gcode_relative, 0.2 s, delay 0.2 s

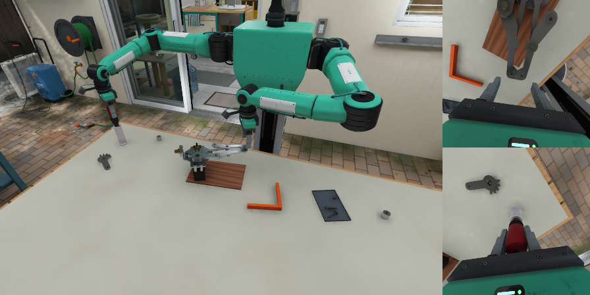R 416 -709 942, 1 1 -100, -50 -87 -1, 37. L 382 -19 920, -1 1 -100, -88 -47 0, 68. Base. Camera 1177 195 1510, -73 -31 -61, -37 93 -3

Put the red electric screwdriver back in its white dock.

T1 G91 G1 X-0.2 Y0.3 Z-2.5 A0.0 B0.0 C0.0 S0.0
